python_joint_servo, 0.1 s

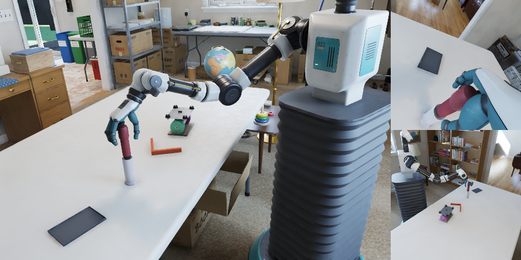R joints 49 17 64 21 -72 -6, 673 -364 185, 6 8 -100, 100 -1 6, 63, tips 15 7 124, 24 86 125, 6 86 125, -10 40 66, -21 39 59. Torso joints 357. Base. Camera 1049 600 682, -52 -74 -43, -81 59 -4
arm.servo_j([0.861, 0.302, 1.112, 0.374, -1.262, -0.105])
arm.gripper.move(0.063)
arm.move_thumb(0.015, 0.007, 0.124)
arm.move_index(0.024, 0.086, 0.125)
arm.move_middle(0.006, 0.086, 0.125)
arm.move_ring(-0.010, 0.040, 0.066)
arm.move_little(-0.021, 0.039, 0.059)
torso.move(0.357)
base.move(0.000, 0.000, 0.000)

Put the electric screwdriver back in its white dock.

arm.servo_j([0.907, 0.309, 1.163, 0.368, -1.356, -0.084])
arm.move_thumb(0.015, 0.008, 0.124)
arm.move_little(-0.020, 0.039, 0.059)
